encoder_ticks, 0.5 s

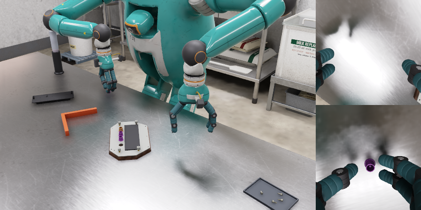R joints 69 43 -76 130 60 -89 24, 282 -75 25, 0 3 -100, 24 97 3, 27, tips 0 -23 145, 12 21 146, -12 21 146. L joints 55 97 -61 110 -89 67 -13, 384 445 83, 0 1 -100, 74 -68 -1, 92, tips 0 55 146, 12 -53 147, -12 -54 146. Torso joints 458. Base. Camera 1081 932 608, -66 -59 -47, -66 75 -1
2834,2543,1186,3533,2734,1034,2320,27,0,-23,145,12,21,146,-12,21,146,2677,3156,1358,3303,1033,2806,1895,92,0,55,146,12,-53,147,-12,-54,146,458,0,0,2048

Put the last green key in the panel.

2830,2541,1182,3528,2727,1038,2317,25,0,-22,146,12,21,147,-12,21,147,2677,3156,1358,3303,1033,2806,1895,92,0,55,146,12,-54,147,-12,-54,147,458,0,0,2048
